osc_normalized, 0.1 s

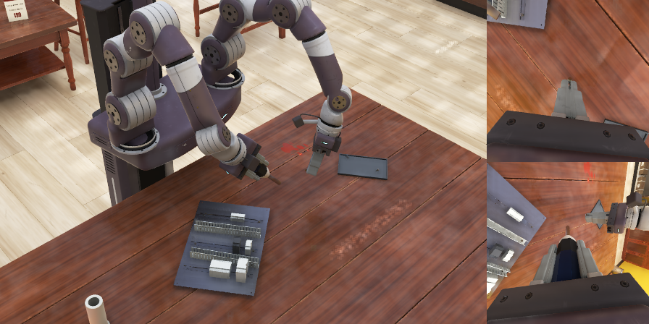R 392 -91 217, 10 64 -77, 7 76 64, 32. L 430 125 86, -8 -33 -94, -46 85 -26, 2. Base. Camera 1071 -1062 1218, -46 62 -64, 80 60 1

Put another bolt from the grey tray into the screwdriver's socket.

[-0.011, 0.019, 0.000, 0.019, 0.004, -0.030, 0.99, -0.014, -0.027, 0.009, 0.003, 0.039, 0.108, 1.00, 0.000, 0.000, 0.000]
